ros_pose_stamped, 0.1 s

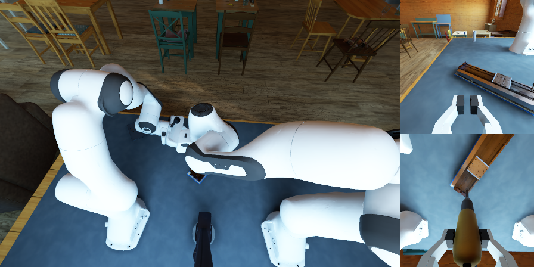R 274 35 248, 0 0 -100, 4 -100 0, 35. L 482 131 119, 0 -99 -15, -100 0 0, 9. Camera -87 7 904, 58 5 -81, 9 -100 0
right_pose: {position: {x: 0.2737, y: 0.0353, z: 0.2475}, orientation: {x: 1.000, y: 0.018, z: -0.002, w: 0.000}}
right_gripper: {position: 0.0346}
left_pose: {position: {x: 0.4819, y: 0.1309, z: 0.1185}, orientation: {x: 0.536, y: -0.536, z: 0.462, w: 0.460}}
left_gripper: {position: 0.0087}

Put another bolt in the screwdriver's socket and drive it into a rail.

right_pose: {position: {x: 0.2717, y: 0.0361, z: 0.2465}, orientation: {x: 1.000, y: 0.018, z: -0.002, w: 0.000}}
right_gripper: {position: 0.0000}
left_pose: {position: {x: 0.4818, y: 0.1308, z: 0.1186}, orientation: {x: 0.537, y: -0.536, z: 0.462, w: 0.460}}
left_gripper: {position: 0.0093}
